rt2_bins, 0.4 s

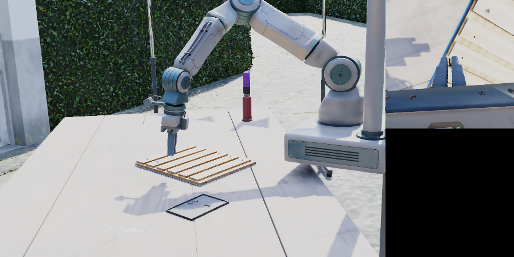R 476 376 86, 12 4 -99, 31 -95 0, 6. Base. Camera -453 1706 574, 52 -82 -25, -85 -53 -4

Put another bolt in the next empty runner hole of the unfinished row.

0 158 101 111 120 151 138 255 128 128 128
